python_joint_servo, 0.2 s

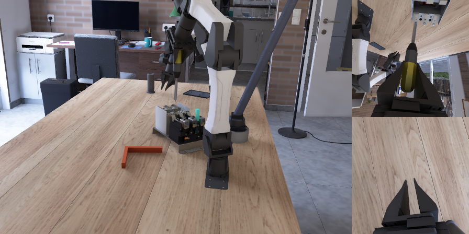R joints -40 21 100 71 59 48, 351 -392 841, 19 52 -84, 98 -7 18, 17. L joints 60 -1 71 70 90 0, 233 -1 1055, 32 -55 -77, 87 50 0, 30. Camera 65 1336 1302, 12 -94 -33, -99 -14 3
right.servo_j([-0.696, 0.373, 1.751, 1.237, 1.027, 0.830])
right.gripper.move(0.017)
left.servo_j([1.050, -0.018, 1.233, 1.230, 1.575, 0.001])
left.gripper.move(0.030)

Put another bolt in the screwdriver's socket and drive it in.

right.servo_j([-0.791, 0.357, 1.751, 1.208, 1.116, 0.817])
left.servo_j([1.051, -0.018, 1.253, 1.224, 1.578, 0.002])
left.gripper.move(0.020)
